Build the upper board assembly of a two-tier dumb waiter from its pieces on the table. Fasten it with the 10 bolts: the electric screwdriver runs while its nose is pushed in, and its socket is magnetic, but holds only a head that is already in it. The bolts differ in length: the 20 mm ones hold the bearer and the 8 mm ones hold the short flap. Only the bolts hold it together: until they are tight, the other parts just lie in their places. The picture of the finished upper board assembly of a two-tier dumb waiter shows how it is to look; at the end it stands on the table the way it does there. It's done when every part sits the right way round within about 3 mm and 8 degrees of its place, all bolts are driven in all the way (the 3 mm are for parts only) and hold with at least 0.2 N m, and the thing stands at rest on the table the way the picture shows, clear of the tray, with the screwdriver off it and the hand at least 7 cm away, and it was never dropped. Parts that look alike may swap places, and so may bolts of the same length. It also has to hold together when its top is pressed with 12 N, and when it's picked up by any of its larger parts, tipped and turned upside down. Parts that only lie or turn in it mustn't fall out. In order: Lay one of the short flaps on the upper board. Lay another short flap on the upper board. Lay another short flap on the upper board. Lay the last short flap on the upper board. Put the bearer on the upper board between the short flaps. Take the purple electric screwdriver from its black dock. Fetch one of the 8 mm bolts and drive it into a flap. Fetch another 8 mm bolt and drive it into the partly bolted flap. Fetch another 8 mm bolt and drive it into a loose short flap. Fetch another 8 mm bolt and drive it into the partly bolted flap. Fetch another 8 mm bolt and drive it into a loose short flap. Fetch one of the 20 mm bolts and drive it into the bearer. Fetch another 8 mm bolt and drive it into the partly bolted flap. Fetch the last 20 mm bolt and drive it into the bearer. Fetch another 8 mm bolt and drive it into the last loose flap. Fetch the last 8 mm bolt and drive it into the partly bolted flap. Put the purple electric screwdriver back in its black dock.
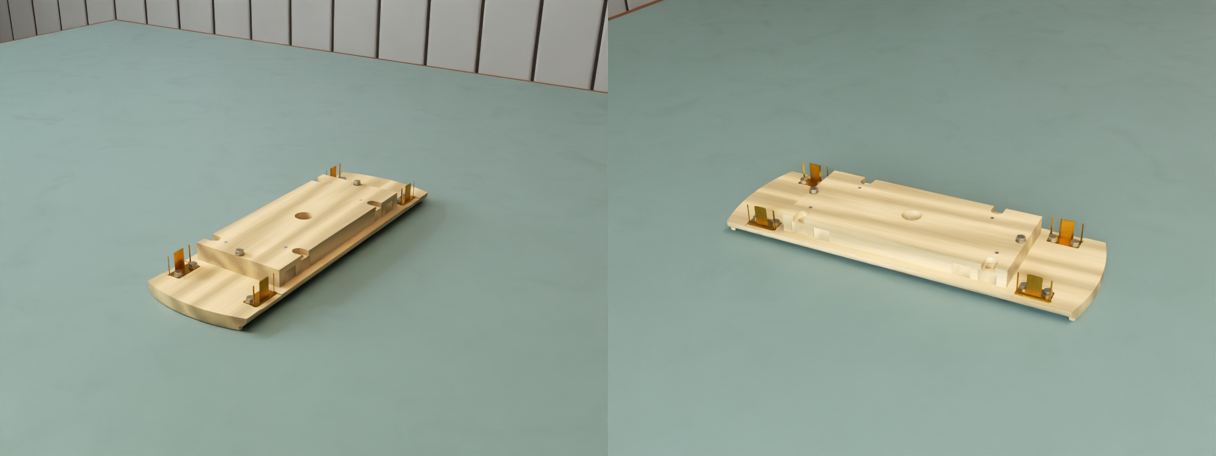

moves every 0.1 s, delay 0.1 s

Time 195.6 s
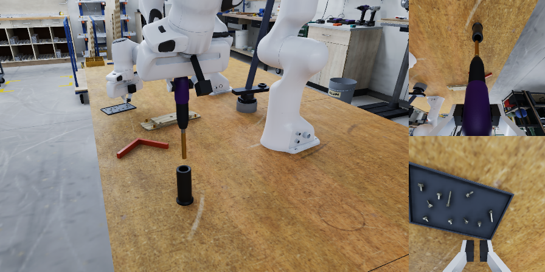C526 R401621591500600500553500585008e459481632 L481549412481591538411500455035e559464485

R501504501
hold
R500501500500500500500
R500500500
hold
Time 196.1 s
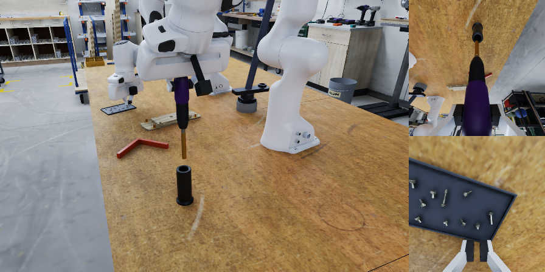C526 R401622591500600500552500585008e459481631 L481549412481591538411500455035e559464485

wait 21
R500501500
R499504500
R499507501
R499509501
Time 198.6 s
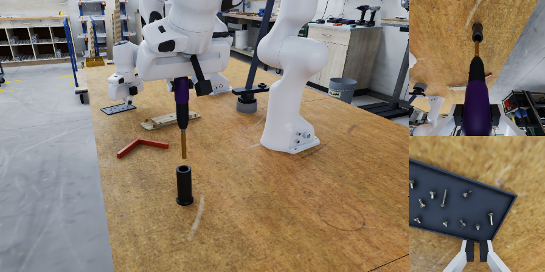C526 R401623591500600500553500585008e458482630 L481549412481591538411500455035e559464485

R500508500
R500507500
R500504500
R501503500
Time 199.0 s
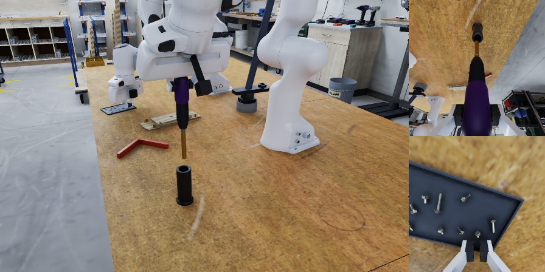C526 R401626592500600500553500585008e456484629 L481549412481591538411500455035e559464485

R501502500
hold
R500501501
R500501500
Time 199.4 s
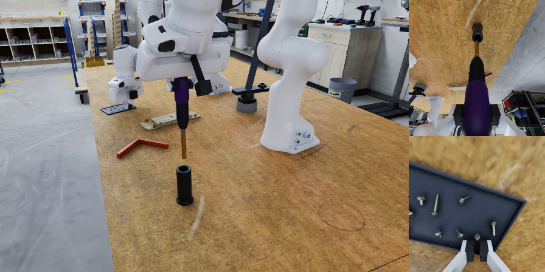C526 R401627592500600500552500585008e456484629 L481549412481591538411500455035e559464485

hold
R500501500
R500501500
hold
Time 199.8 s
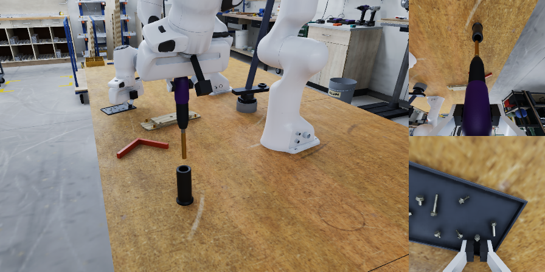C526 R401627592500600500553500585008e456485629 L481549412481591538411500455035e559464485

hold
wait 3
R501500500500500500492
hold
hold
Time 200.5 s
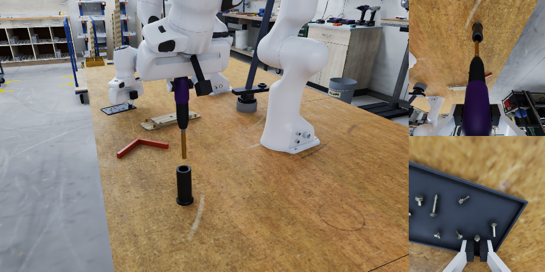C526 R401627592500600500553500585006e456485629 L481549412481591538411500455035e559464485

hold
hold
hold
hold
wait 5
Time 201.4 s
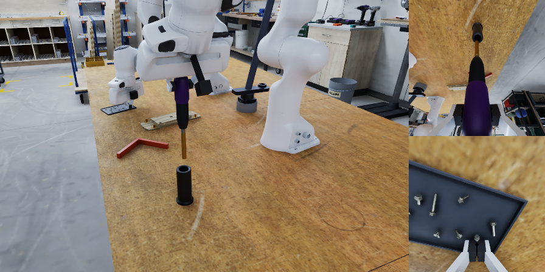C526 R401627592500600500553500585002e456485629 L481549412481591538411500455035e559464485

hold
hold
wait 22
R499500500 L499498504
R499499500 L497497510
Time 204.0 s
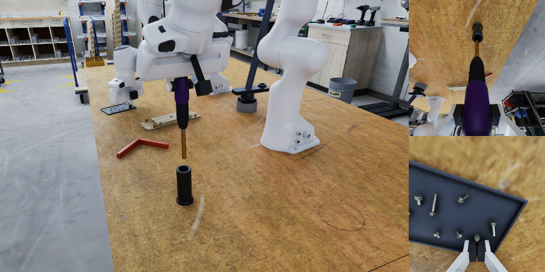C526 R401627592500600500552500585002e456485629 L481549413481591538411500455035e559464485

R500495500 L494496521
R501490500 L493496531
R500486500 L491495540
R499484499499502499500 L490493544
